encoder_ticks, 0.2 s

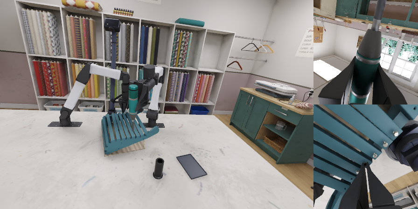R joints 96 27 73 76 86 -56, 47 85 106, -7 5 -100, -47 -88 -2, 5. L joints 19 -22 116 9 80 -1, 423 143 301, 85 -48 -21, 49 87 -3, 37. Camera 990 135 556, -91 18 -37, 15 98 11
3138,2360,2879,2913,3031,1409,5,2266,1792,3367,2146,2957,2040,37

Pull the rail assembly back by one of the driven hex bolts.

3124,2350,2893,2906,3023,1390,0,2266,1792,3367,2146,2957,2040,27
